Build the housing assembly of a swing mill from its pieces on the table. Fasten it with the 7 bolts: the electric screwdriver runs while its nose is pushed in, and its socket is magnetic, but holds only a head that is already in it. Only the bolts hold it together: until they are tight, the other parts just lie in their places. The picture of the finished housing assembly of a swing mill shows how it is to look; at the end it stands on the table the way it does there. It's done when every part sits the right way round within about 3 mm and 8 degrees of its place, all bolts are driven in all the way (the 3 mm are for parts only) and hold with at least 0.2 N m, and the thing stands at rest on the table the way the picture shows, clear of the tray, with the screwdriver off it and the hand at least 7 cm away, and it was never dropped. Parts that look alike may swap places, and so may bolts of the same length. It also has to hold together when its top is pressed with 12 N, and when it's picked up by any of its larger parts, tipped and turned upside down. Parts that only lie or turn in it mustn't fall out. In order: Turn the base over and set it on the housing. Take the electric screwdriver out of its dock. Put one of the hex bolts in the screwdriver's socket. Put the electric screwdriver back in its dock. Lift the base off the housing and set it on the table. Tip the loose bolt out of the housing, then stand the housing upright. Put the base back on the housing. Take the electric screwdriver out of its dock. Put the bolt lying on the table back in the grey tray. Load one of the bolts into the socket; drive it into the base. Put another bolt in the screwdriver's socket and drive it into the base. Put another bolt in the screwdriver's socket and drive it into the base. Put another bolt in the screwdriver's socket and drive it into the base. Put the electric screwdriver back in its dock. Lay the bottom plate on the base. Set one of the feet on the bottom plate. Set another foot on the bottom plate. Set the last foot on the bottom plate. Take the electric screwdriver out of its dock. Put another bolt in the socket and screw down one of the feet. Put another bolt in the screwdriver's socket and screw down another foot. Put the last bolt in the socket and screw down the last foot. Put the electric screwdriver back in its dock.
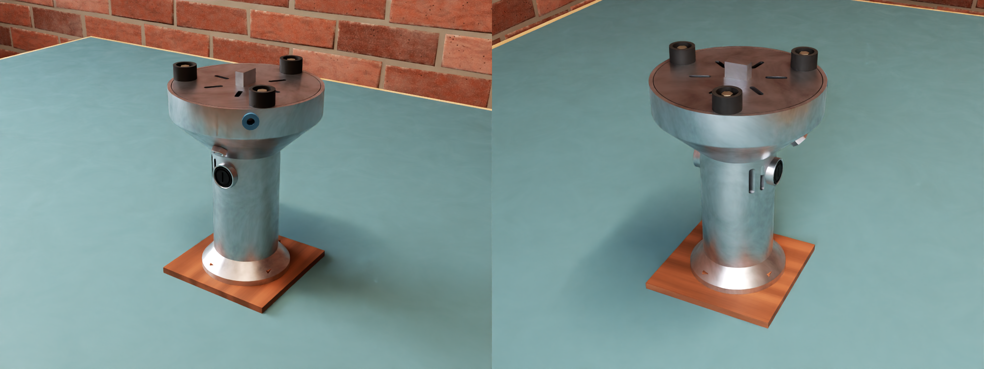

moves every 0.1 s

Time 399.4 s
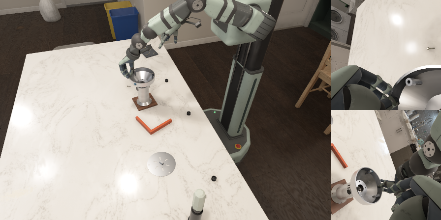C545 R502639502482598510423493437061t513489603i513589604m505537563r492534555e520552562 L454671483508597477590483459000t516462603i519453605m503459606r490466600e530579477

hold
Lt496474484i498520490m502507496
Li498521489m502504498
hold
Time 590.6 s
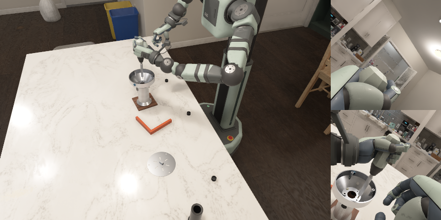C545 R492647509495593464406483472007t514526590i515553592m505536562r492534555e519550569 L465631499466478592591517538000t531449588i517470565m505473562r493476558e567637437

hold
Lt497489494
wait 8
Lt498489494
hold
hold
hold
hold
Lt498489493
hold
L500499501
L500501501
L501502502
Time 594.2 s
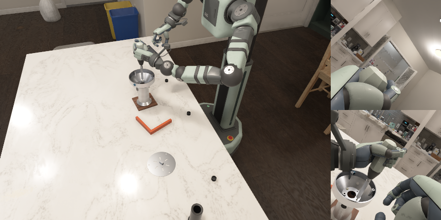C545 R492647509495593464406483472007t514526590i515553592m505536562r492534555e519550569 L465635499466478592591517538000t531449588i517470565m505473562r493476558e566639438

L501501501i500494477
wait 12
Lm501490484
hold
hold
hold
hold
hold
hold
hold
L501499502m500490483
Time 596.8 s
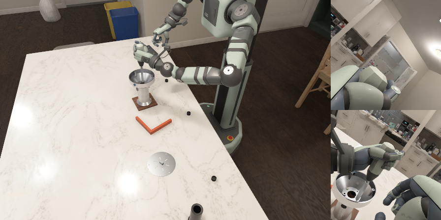C545 R492647509495593464406483472007t514526590i515553592m505536562r492534555e519550569 L465637499466478592591517538000t531449588i517470565m505473562r493476558e566640438

L501506501
hold
L500505501
hold
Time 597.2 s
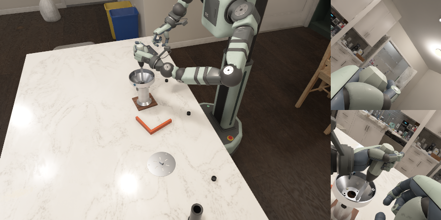C545 R492647509494593464406483472007t514526590i515553592m505536562r492534555e519550569 L465637499466479592591517538000t531449588i517470565m505473562r493476558e566640438

L500505501
hold
hold
L500505500
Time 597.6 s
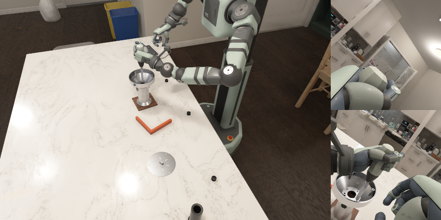C545 R492647509495593464406483472007t514526590i515553592m505536562r492534555e519550569 L465638499466479592591517538000t531449588i517470565m505473562r493476558e566640438

hold
hold
L501505500
hold
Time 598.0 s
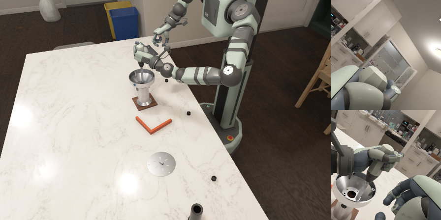C545 R492647509495593464406483472007t514526590i515553592m505536562r492534555e519550569 L465638499466479592591517538000t531449588i517470565m505473562r493476558e566640438

hold
L500505501
hold
L501505500
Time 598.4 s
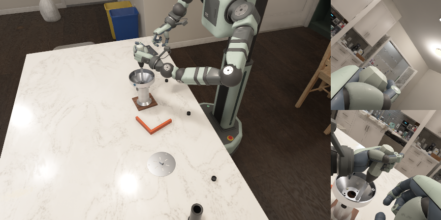C545 R492647509494593464406483472007t514526590i515553592m505536562r492534555e519550569 L465638499466479592591517538000t531449588i517470565m505473562r493476558e566640439

L501505500
hold
L500505500
L500506500
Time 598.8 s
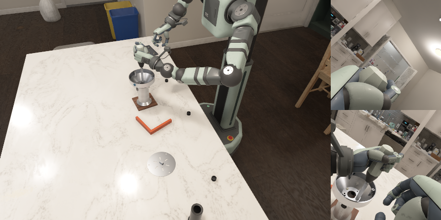C545 R492647509494593464406483472007t514526590i515553592m505536562r492534555e519550569 L465638499466479592591517538000t531449588i517470565m505473562r493476558e566640439

Lm500490483
hold
hold
Lr499489481
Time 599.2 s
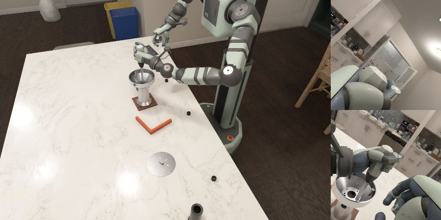C545 R492647509494593464406483472007t514526590i515553592m505536562r492534555e519550569 L465638499466479592591517538000t531449588i517470565m505473562r493476558e566640439

hold
hold
hold
hold
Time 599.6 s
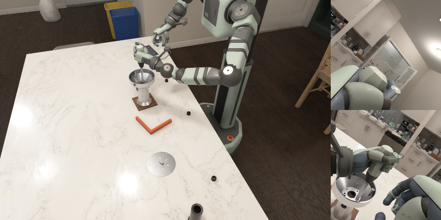C545 R492647509495593464406483472007t514526590i515553592m505536562r492534555e519550569 L465638499466479592591517538000t531449588i517470565m505473562r493476558e566640439

L501506500
Li501494477
hold
hold
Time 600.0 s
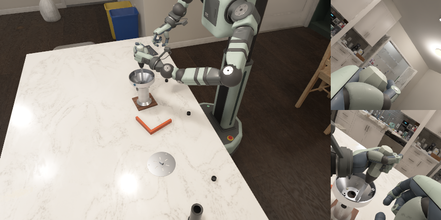C545 R492647509494593464406483472007t514526590i515553592m505536562r492534555e519550569 L465639499466479592591517538000t531449588i517470565m505473562r493476558e566640439

hold
Li500494477r500489482
hold
L500505501
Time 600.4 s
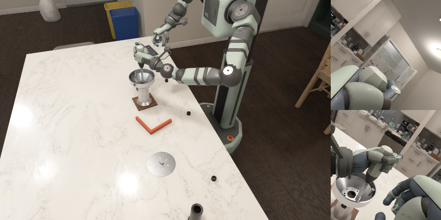C545 R492647509495593464406483472007t514526590i515553592m505536562r492534555e519550569 L465639499466479592591517538000t531449588i517470565m505473562r493476558e566641439

hold
L500505500r499489482
L501505500
hold
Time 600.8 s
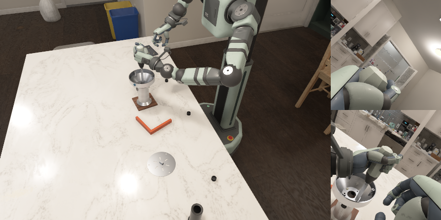C545 R492647509494593464406483472007t514526590i515553592m505536562r492534555e519550569 L465639499466479592591517538000t531449588i517470565m505473562r493476558e566641439

hold
L500506500
hold
L501505501
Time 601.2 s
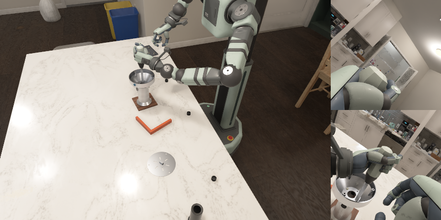C545 R492647509494593464406483472007t514526590i515553592m505536562r492534555e519550569 L465639499466479592591517538000t531449588i517470565m505473562r493476558e566641439

hold
hold
Le445433499
L500504500
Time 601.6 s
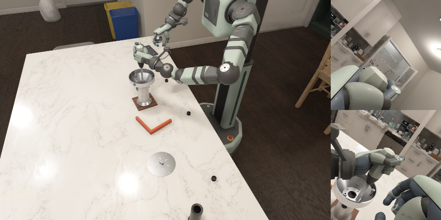C545 R493647509494593464406483472007t514526590i515553592m505536562r492534555e519550569 L465639501466479592591517538000t531449588i517470565m504473562r493476558e563637438

L502501497
L503497494
L502493497i500494477
L502494499
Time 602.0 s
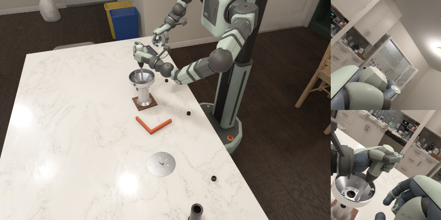C545 R492647509495593464406484472007t514526590i515553592m505536562r492534555e519550569 L465638499466480592591516538000t531449588i517470565m504473562r493476558e553622438

L503491500
L502489501t497489494
hold
hold
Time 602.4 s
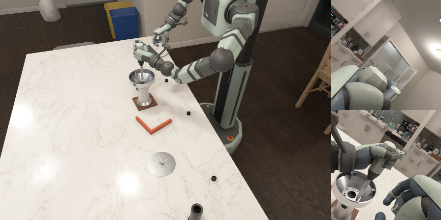C545 R492647509494593464406483472007t514526590i515553592m505536562r492534555e519549569 L465635499466478592591517538000t531449588i517470565m504473562r493476558e553620437

Lr499489483
hold
hold
hold
hold
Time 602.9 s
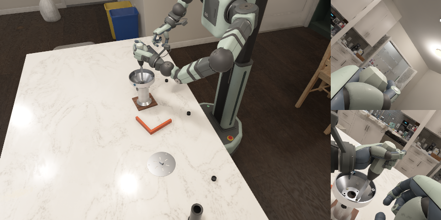C545 R492647509495593464406483472007t514526590i515553592m505536562r492534555e519550569 L465636499466478592591517538000t531449588i516470565m504473562r493476558e553621437

hold
hold
hold
hold
hold
Lr500489483
hold
hold
Lt498489493
hold
hold
hold
hold
hold
hold
hold
hold
hold
Lm501490484r499489484
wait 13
Lm500490484
hold
Lr500489483
hold
hold
hold
Li501494477r499489483
hold
hold
hold
hold
Li500494477
hold
hold
hold
hold
hold
hold
hold
hold
hold
Ri500499500
R500502506500499500500t500501500 L501493502
R498506512501496501500t500499500 L500485502
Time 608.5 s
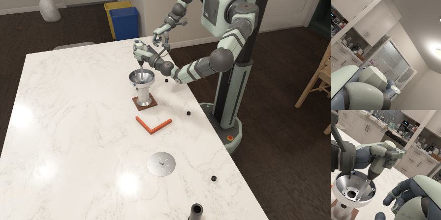C545 R492648509495593464406484471006t514526590i515553592m505536562r492534555e519550569 L465635499466478592591517538000t531449587i517470565m505473562r493476558e553620437

R495510520502494502500t501500500i500499499 L500474502
R492515528503491502500t500503499i500496498m500500499r500500499 L500464503
R489519534503489502500t501507497i501493496m500500497r500500497 L497464508505498496500
R487520541504488502500t501511495i502490495 L492472515512495490500
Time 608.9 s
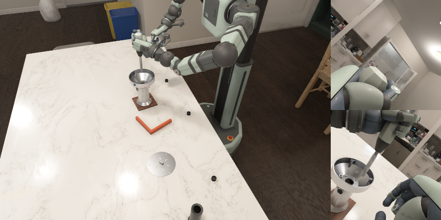C545 R488654520496594467411482458002t515528589i515550590m505536561r492534554e508553579 L464621500464476590591513539000t531449587i517470565m505473562r493476558e555613435

R488520543504487502500t501510496i502491496m500500497 L488485522517493486500
R490520542504486503500t499496502i499505503m500500502r500500503 L487496524520492484500
R491521541505485503500m500500502r500500503 L487505524521492483500
R491521541505485503500m500500503e487541576 L488510523521492483500
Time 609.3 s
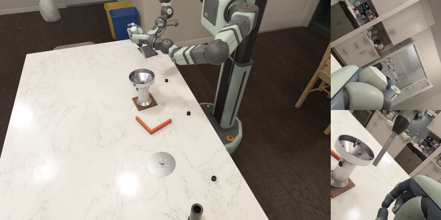C545 R483664539500596473422483440000t515531589i516549590m505536561r492534555e493565609 L457619509447461576585479548000t531449587i517470565m505473562r493476558e547614440

R490522541504486503500 L488516524521491483500
R489522540504486504500t500499501 L487521525520491483500
R489522540504486504500 L486525524521492483500
R490522540505486503500 L486529523521492483500e481525528
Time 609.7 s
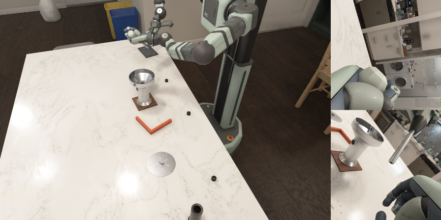C545 R478674557500598479437483424004t514528590i515551591m505536562r492534555e494580636 L450628519428456554569443545000t531449587i517470565m505473562r493476558e536621450

R490523540505486503500 L486532522521492483500
R490523539505486503500 L487535521521492483500
R489524539505486503500 L488539521520492484500
R488523538505486503500 L489542521519492484500
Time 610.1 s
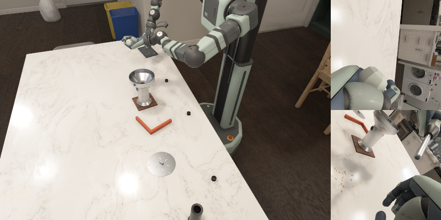C545 R473685575499599486456487411004t514528591i515551591m505536562r492534555e499586646 L443645528413461530547416529000t531449587i517470565m505473562r493476558e531634463

R489521538505486503500 L490543521519493484500
R491520540505486503500 L491543520518493485500
R492520539504487503500 L492542519516494486500
R492522537504488503500 L492542518515495487500
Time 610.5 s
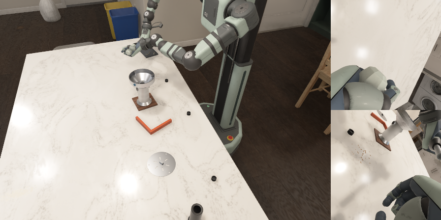C545 R467694593497600492476491403004t514528591i515551591m505536562r492534555e499589648 L437665536404476511525403508000t531449587i517470565m505473562r493476558e531648478

R493522533504489502500 L492539515514495489500
R494521528504490502500 L493535511511496491500
R495520518503493502500 L494529507509497493500
R497520507 L496524506508498494500
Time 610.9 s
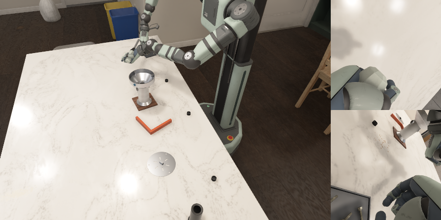C545 R464705606495600496491496400004t514528591i515551591m505536562r492534555e496596646 L433682541401488501512401492000t531449587i517470565m505473562r493476558e533654491

R499517501 L498518505506499495500
R501512499 L498511503504499496500
R502506499 L500506502503499497500
hold
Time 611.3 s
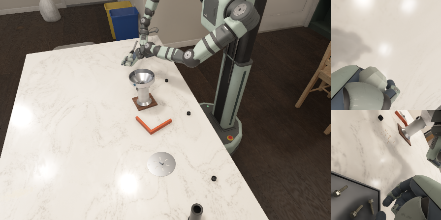C545 R463711606495600497491496400004t514528591i515551591m505536562r492534555e494601644 L431688543400493499507401485000t531449587i517470565m505473562r493476558e533655496

hold
L501498499
hold
R501499500
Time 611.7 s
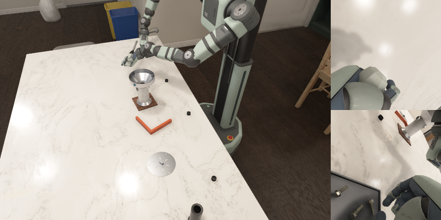C545 R463711606495600497491496400004t514528591i515551591m505536562r492534555e494601644 L431689543400493499507401485000t531449587i517470565m505473562r493476558e533655496

L501498500501500499500r499489482
hold
L502498499
hold
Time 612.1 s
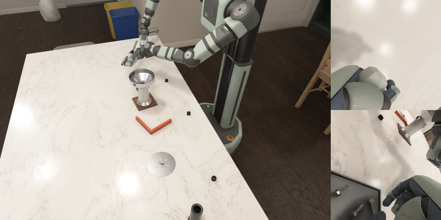C545 R463711606495600497491496400004t514528591i515551591m505536562r492534555e494601644 L431688543400494499506401484000t531449587i517470565m505473562r493476558e533655496

hold
Lr500489483
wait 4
R502502498500499500500
R503505496500498500500
R503507496
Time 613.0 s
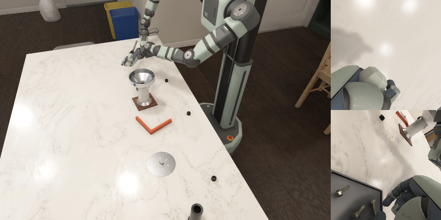C545 R464712605495600496493496400004t514528591i515551591m505536562r492534555e493602643 L431688543400494499506401484000t531449587i517470565m505473562r493476558e533655496

R502508498500499500500e499511499
R502507499 Lr499489483e500502503
R503505499
R502502499
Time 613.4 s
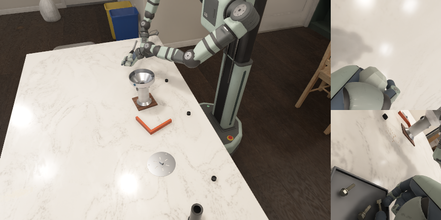C545 R464715605495600496494496400004t514528591i515551591m505536562r492534555e493605643 L431688543400494499507401484000t531449587i517470565m505473562r493476558e533656496

hold
hold
hold
Rt500499500
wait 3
R501500500
hold
Rt501499501i500500501
Rt501500501
hold
Rt500503499i500497499m500500499r500500499
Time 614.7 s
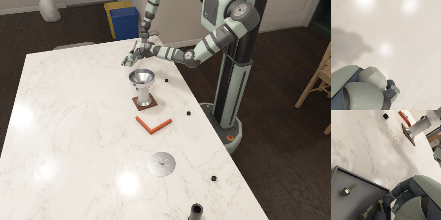C545 R464716605495600496494496400004t515528590i515551592m505536562r492534555e493606643 L431688543400494499506401484000t531449587i517470565m505473562r493476558e533656496

Rt501506497i501495497m500500497r500500497
Rt500507497i501494497
R501500499m500500497
Rm500500497r500500498
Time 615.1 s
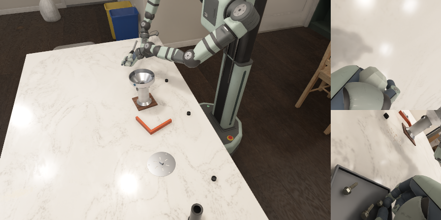C545 R464716605495600496494496400000t515533588i516546589m505536559r492534553e493606643 L431689543400494499506401484000t531449587i517470565m505473562r493476558e533656496

Rt500503500i500497500r500500498
R501500499m500500497r500500498
Rt501503499r500500498
Rt501504499i501496499m500500497r500500498
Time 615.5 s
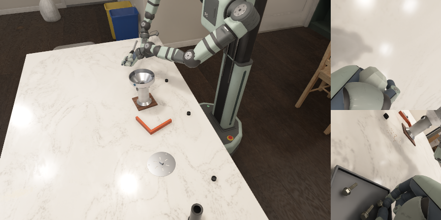C545 R464716605495600496494496400000t515533589i516546590m505536556r492534550e493606643 L431688543400494499507401484000t531449587i517470565m505473562r493476558e533656496

Rt501505498r500500498
Rm500501498r500501498
hold
Ri500496498
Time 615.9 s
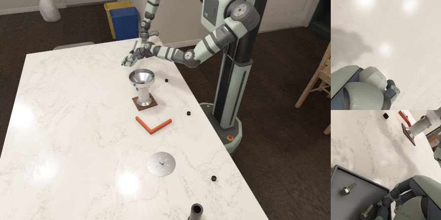C545 R464716605495600496494496400000t515534589i516546590m505537553r492534548e493606643 L431689543400494499506401484000t531449587i517470565m505473562r493476558e533656496

Rm500501499r500501499
R502500500
Rr500501499
hold
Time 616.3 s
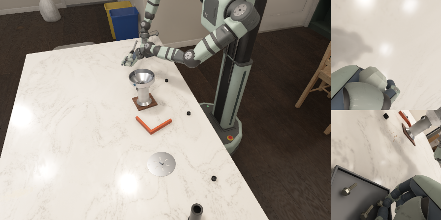C545 R464716605495600496494496400000t515534589i516546590m505538552r492536547e493606643 L431688543400494499506401484000t531449587i517470565m505473562r493476558e533656496

Re484499474
hold
R501499498t501508497i502492496m500500501
R502496501t501509495i502491494
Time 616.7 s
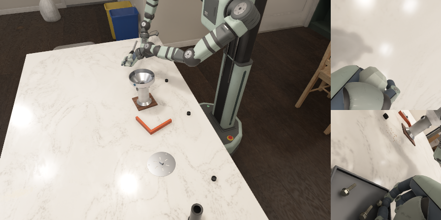C545 R464716605495600496494496400000t515535589i518545591m505538553r492536547e489605636 L431689543400494499506401484000t531449587i517470565m505473562r493476558e534654497

R502493501t501510495i501490494
R502490500
R501492500m500500499
hold
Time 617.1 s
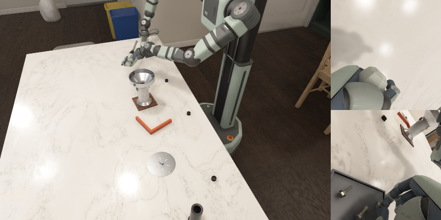C545 R464713605495600496494496400000t514535589i517545591m505538553r492536547e489602637 L431688543400494499506401484000t531449587i517470565m505473562r493476558e534654496

hold
hold
Rt503510495
hold
hold
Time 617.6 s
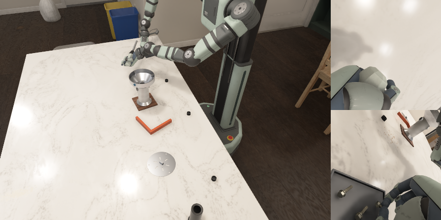C545 R464713605495600496494496400000t514535589i517545591m505538552r492536547e489602637 L431689543400494499506401484000t531449587i517470565m505473562r493476558e534654496

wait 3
Lm501490484
R502497499
R502491500
R501484500500501501500 Li500494477
R500480499500508500500
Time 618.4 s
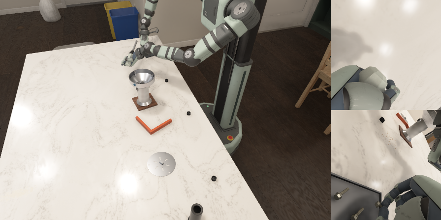C545 R464710605495600496493496400000t514535589i517545591m505538552r492536547e490599637 L431689543400494499506401484000t531449587i517470565m505473562r493476558e534654496

R498479497500516500500
R498478496500521500500
R498476496500525500500t504509494
R498476496500527500500 Lm500490484
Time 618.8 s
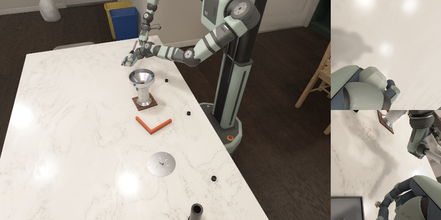C545 R463700604494600498463496407000t514535589i517545591m505538552r492536547e494589642 L431689543400494499507401484000t531449587i516470565m505473562r493476558e534654496

R497476496501527500500
R496476496501527500500
R495476495500527500500
R496476495500527500500e507481498
